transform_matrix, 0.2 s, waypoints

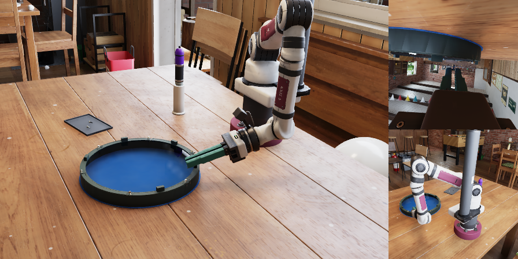R 330 173 66, 91 -27 -32, 28 96 0, 6. Camera 787 1018 585, -44 -80 -41, -88 47 3
matrix: -0.310 0.282 0.908 0.330 0.095 0.959 -0.266 0.173 -0.946 0.003 -0.324 0.066; gripper: 0.006

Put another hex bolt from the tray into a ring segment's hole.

matrix: -0.316 0.273 0.909 0.330 0.089 0.962 -0.258 0.173 -0.944 -0.001 -0.329 0.062; gripper: 0.000
